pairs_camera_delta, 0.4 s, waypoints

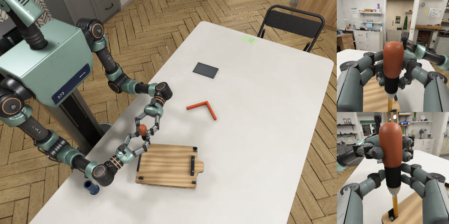R -111 109 996, 66 -64 39, 75 53 -40, 23, tips 0 -20 144, 12 20 146, -12 20 146. L -109 82 965, -37 78 -51, -93 -28 24, 27, tips 0 22 144, 12 -21 146, -12 -21 146. Base. Camera 1088, -5 -56 -83

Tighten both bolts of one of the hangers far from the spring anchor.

R: position x=-2 y=-1 z=-2 rotation rx=-0.2 ry=-2.1 rz=-3.0 grip=+7 thumb thumb_x=+0 thumb_y=-4 thumb_z=+0 index index_x=+0 index_y=+4 index_z=+0 middle middle_x=+0 middle_y=+4 middle_z=+0 | L: position x=+1 y=-1 z=+0 rotation rx=-0.1 ry=-1.8 rz=-2.6 grip=-15 thumb thumb_x=+0 thumb_y=-31 thumb_z=-16 index index_x=+0 index_y=+26 index_z=-11 middle middle_x=+0 middle_y=+27 middle_z=-11 | base forward=+0 left=+0 turn_left=+0.0
